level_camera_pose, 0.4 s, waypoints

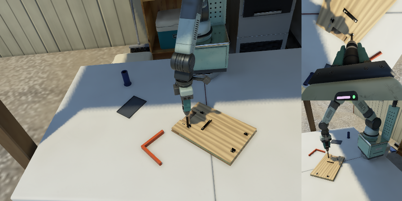R 34 733 753, -1 100 0, 7 0 -100, 36. Camera 1654, -11 67 74, 99 16 0
R509683438499600500507500400036

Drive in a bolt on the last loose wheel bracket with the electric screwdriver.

R509683439500600500508500400000
